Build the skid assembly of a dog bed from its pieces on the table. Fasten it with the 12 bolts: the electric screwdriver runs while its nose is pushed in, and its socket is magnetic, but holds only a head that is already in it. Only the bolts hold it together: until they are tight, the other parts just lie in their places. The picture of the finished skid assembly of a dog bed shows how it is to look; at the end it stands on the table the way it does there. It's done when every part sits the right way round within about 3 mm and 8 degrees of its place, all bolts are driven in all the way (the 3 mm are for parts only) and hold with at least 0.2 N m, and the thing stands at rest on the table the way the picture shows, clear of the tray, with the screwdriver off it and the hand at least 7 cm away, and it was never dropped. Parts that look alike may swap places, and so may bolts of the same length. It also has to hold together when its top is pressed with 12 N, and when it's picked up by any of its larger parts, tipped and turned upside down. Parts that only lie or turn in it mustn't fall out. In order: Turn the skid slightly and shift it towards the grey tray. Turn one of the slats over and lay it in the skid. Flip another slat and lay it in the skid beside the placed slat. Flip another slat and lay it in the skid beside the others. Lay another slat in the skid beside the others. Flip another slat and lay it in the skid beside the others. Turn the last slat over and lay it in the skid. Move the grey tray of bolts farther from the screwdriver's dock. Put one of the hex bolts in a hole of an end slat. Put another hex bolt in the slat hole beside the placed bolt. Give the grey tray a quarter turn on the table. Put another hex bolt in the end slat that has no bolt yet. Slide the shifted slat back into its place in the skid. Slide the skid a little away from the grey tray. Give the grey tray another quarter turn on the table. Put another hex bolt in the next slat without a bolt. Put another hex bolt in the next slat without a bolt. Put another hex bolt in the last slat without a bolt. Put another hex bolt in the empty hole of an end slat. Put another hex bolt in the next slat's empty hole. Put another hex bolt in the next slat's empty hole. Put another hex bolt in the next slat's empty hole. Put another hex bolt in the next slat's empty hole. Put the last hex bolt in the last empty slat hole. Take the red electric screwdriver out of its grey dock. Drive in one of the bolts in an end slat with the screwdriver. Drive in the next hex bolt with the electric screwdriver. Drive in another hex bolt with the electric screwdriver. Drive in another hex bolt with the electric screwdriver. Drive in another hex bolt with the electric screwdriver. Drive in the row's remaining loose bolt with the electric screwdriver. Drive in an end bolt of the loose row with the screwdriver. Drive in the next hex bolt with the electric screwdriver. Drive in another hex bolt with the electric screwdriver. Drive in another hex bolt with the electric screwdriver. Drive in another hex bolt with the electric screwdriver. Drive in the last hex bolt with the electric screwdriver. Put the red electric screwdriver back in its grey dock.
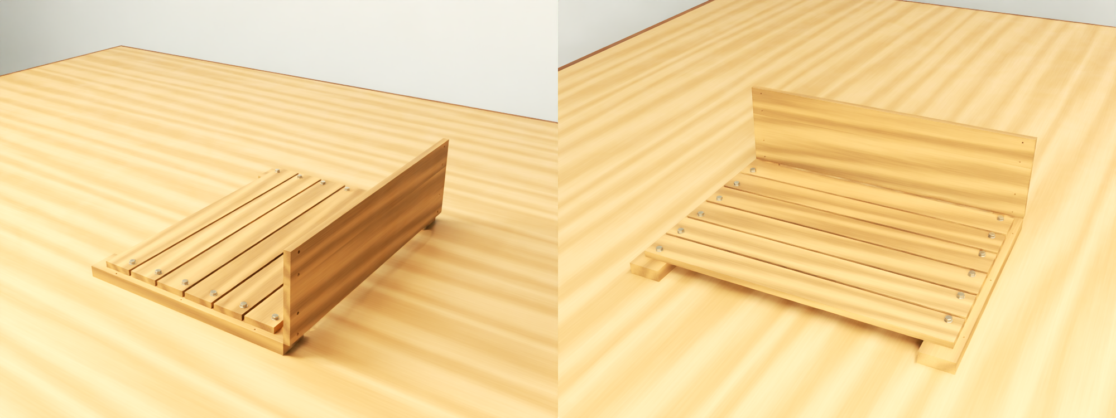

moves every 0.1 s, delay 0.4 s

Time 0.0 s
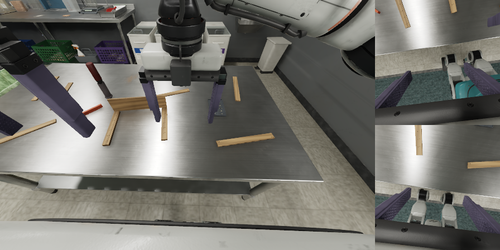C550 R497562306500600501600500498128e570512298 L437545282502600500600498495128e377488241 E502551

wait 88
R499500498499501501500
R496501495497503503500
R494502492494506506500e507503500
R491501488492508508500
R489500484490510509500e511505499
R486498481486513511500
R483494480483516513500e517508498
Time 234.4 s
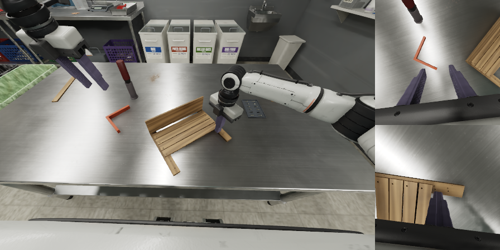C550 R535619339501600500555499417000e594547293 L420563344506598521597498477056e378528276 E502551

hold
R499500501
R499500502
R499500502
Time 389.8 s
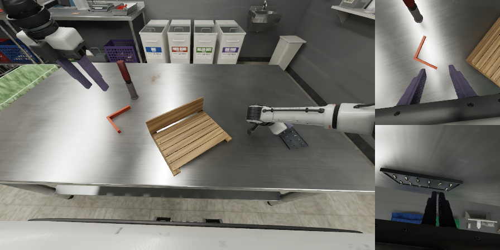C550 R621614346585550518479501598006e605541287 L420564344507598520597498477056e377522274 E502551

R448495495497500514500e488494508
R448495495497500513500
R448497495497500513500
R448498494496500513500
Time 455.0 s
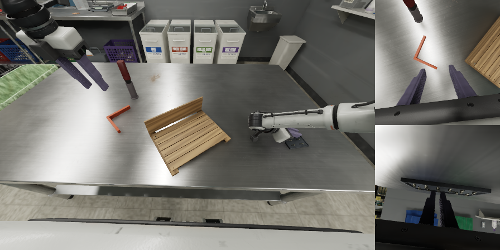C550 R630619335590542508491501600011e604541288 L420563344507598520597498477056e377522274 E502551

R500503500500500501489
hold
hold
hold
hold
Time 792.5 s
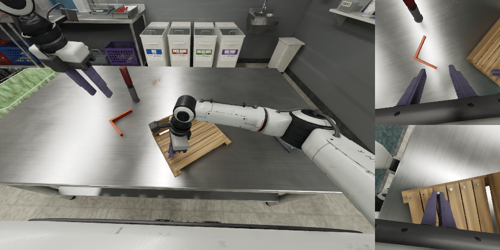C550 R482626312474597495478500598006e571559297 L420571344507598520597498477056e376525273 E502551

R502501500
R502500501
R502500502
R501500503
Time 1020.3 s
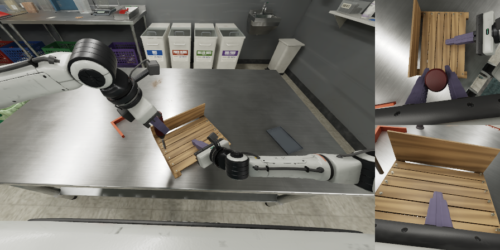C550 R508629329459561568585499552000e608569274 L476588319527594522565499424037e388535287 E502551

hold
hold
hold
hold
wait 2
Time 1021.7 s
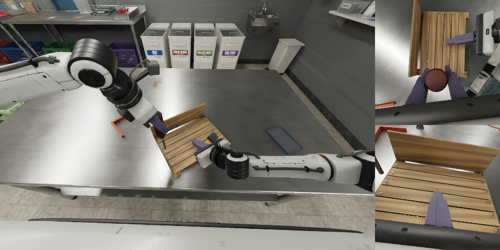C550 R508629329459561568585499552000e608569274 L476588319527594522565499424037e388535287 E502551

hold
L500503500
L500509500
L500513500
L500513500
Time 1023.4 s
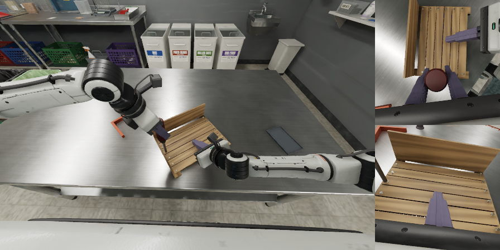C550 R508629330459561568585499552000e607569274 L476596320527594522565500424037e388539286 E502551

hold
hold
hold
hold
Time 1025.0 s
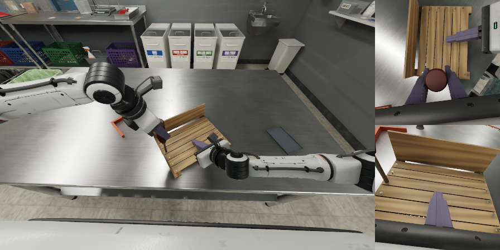C550 R508629330459561568585499552000e607569274 L476597319527594522565499424037e388540286 E502551

L500508500
hold
L500508500
hold
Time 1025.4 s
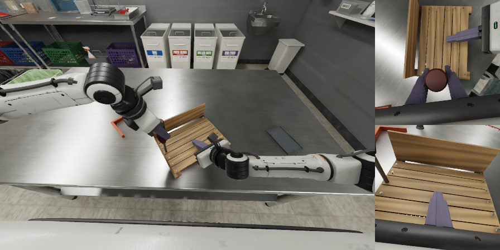C550 R508629330459561568585499552000e607569274 L476597319527594522565499424037e388540287 E502551

L500508500
hold
L500508500
hold
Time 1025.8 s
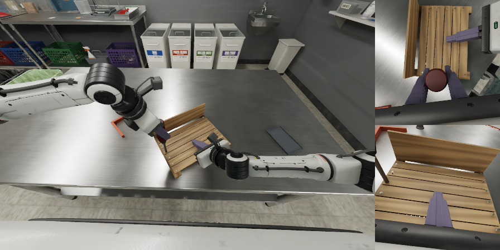C550 R508629330459561568585499552000e607569274 L476597319527594522565499424037e388540287 E502551

L500508500
hold
hold
L500508500
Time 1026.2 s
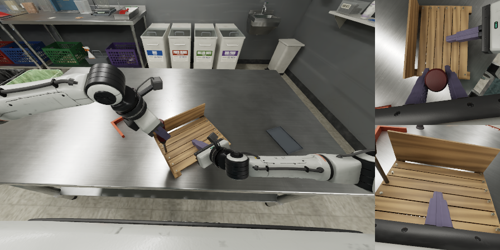C550 R508629330459561568585499552000e607569274 L476598319527594522565499424037e388540287 E502551

hold
hold
hold
hold
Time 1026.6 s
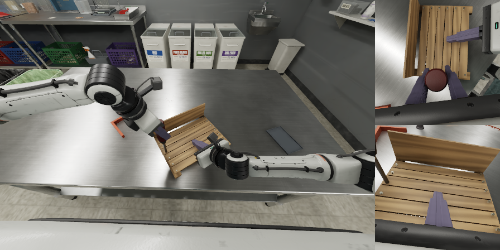C550 R508629330459561568585499552000e607569274 L476598319527594522565499424037e388540286 E502551

hold
hold
hold
hold
hold
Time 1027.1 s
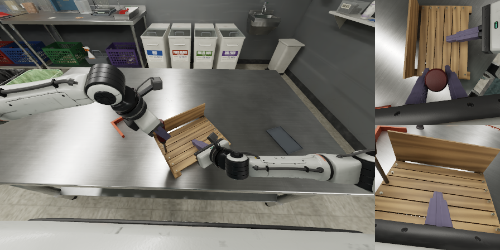C550 R508629330459561568585499552000e607569274 L476598319527594522565499424037e388540286 E502551

hold
hold
hold
hold
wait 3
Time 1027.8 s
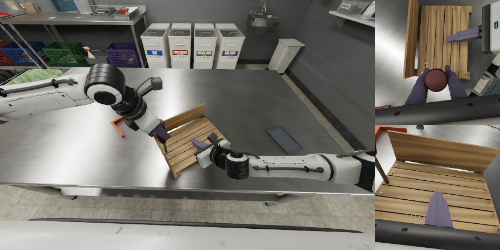C550 R508629330459561568585499552000e607569274 L476598319527594522565499424037e388540286 E502551

hold
hold
hold
hold
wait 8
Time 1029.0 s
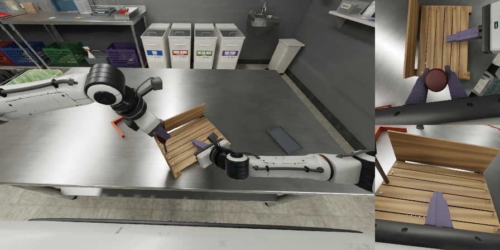C550 R508629330459561568585499552000e607569274 L476598319527594522565499424037e388540286 E502551

hold
hold
hold
hold
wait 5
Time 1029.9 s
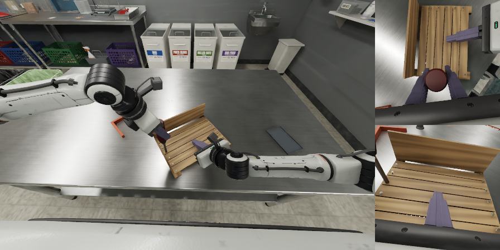C550 R508629330459561568585499552000e607569274 L476598319527594522565499424037e388540286 E502551

hold
hold
hold
hold
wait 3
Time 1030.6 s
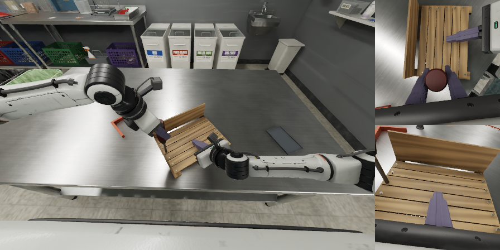C550 R508629330459561568585499552000e607569274 L476598319527594522565499424037e388540286 E502551

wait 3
L500506500
L500503500
L500498500
L500493500e500493501
Re499500500 L500488501
L499480502e500490500
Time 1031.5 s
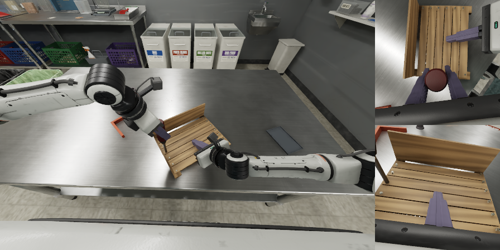C550 R508629329459561568585499552000e607569274 L476597319527594522565499424037e388540286 E502551

L495480508
L491486514
L490490517
L491496514
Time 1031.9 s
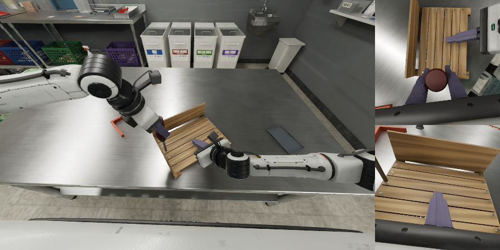C550 R508630329459561568585499552000e607569274 L475593320527594522565499424037e388537286 E502551

L495499509
hold
L500499501
hold
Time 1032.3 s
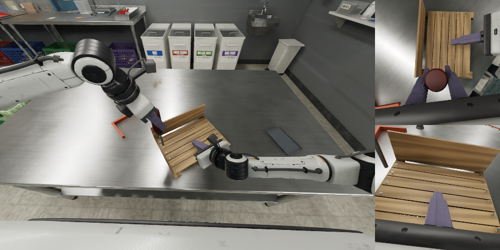C550 R508630329459561568585499552000e607570274 L472589326527594522565499424037e387536285 E502551

hold
hold
hold
hold
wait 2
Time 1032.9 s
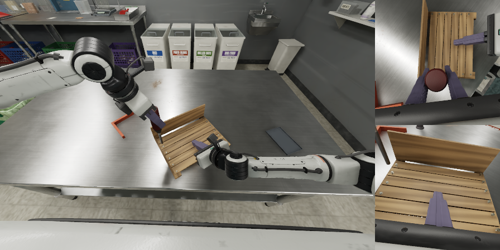C550 R508630329459561568585499552000e607570274 L471589327527594522565499424037e386536285 E502551

hold
hold
hold
hold
hold
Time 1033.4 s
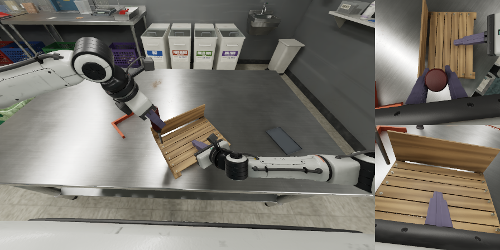C550 R508630329459561568585499552000e607570274 L471589327527594522565499424037e386536285 E502551

hold
hold
hold
hold
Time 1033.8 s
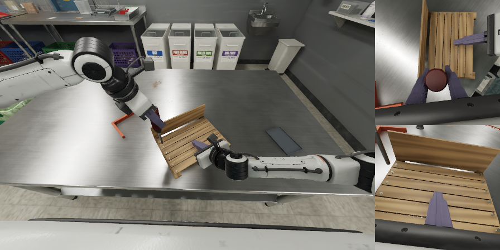C550 R508630329459561568585499552000e607570274 L471589327527594522565499424037e386536285 E502551

hold
hold
hold
hold
hold
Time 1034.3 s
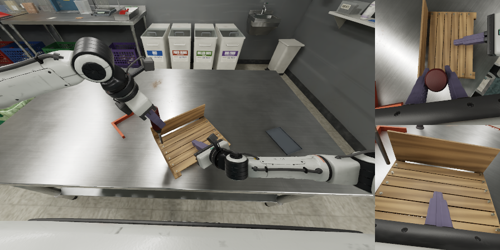C550 R508630329459561568585499552000e607570274 L471589327527594522565499424037e386536285 E502551

hold
hold
hold
hold
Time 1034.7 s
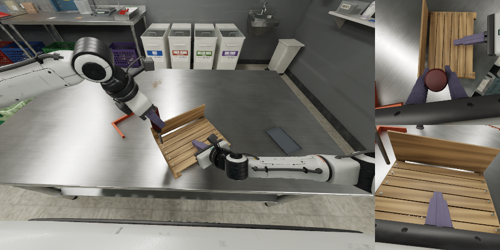C550 R508630329459561568585499552000e607570274 L471589327527594522565499424037e386536285 E502551

hold
hold
hold
hold
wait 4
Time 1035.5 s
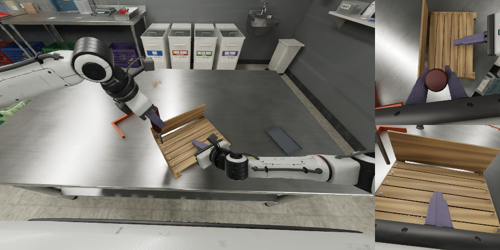C550 R508630329459561568585499552000e607570274 L471589327527594522565499424037e386536285 E502551

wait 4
L500503500
L501508499
L501512499
L501514500
L501512500
L500509500
L500506500
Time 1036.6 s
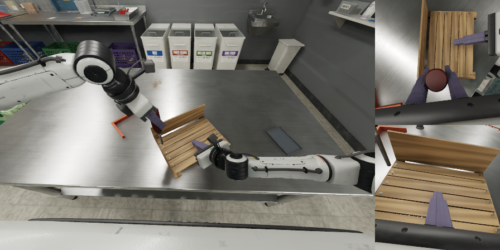C550 R508630329459561568585499552000e607570274 L471592326527594522565499424037e386538285 E502551

L500507500
L500508500
L501508500
hold
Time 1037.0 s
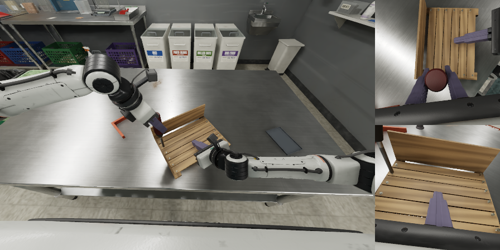C550 R508630329459561568585499552000e607570274 L472597327527594522565499424037e387540285 E502551

hold
L500507500
hold
hold
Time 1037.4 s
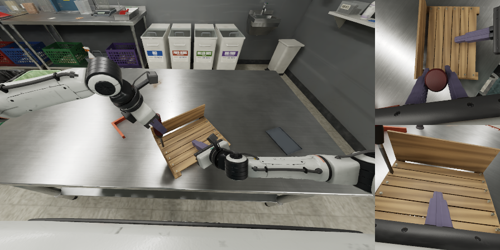C550 R508630330459561568585499552000e607570274 L472598327526594522565500424037e387540285 E502551

hold
hold
hold
hold
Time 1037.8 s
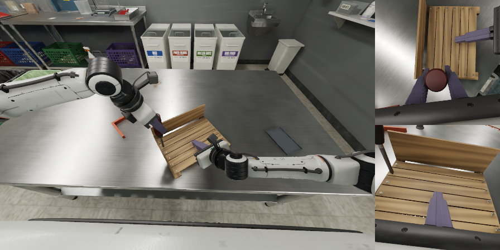C550 R508630330459561568585499552000e607570274 L472598327526594522565500424037e387540285 E502551

hold
L500507500
hold
hold
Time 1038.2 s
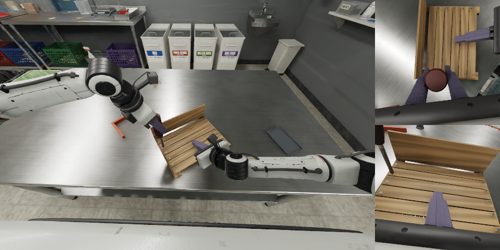C550 R508630330459561568585499552000e607570274 L471598327526594522565500424037e387540285 E502551

hold
L500507500
hold
L500507500
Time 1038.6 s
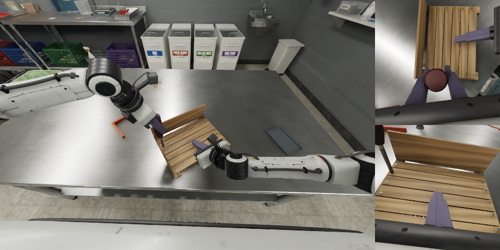C550 R508630330459561568585499552000e607570274 L471598327526594522565500424037e387541285 E502551

hold
L500508501
hold
hold
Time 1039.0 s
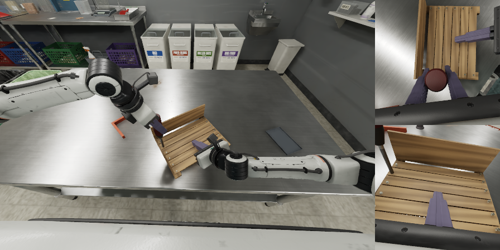C550 R508630330459561568585499552000e607570274 L471599327526594522565499424037e386541285 E502551

L500508500
hold
L500508500
hold
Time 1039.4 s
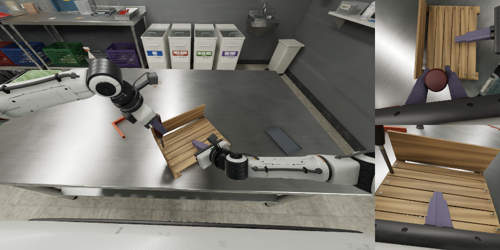C550 R508630330459561568585499552000e607570274 L471599327527594522565499424037e387541285 E502551

L500508500
hold
L499509500
hold
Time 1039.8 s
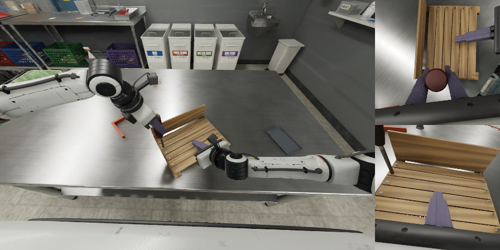C550 R508630330459561568585499552000e607570274 L471599327526594522565499424037e386541285 E502551

hold
hold
hold
hold
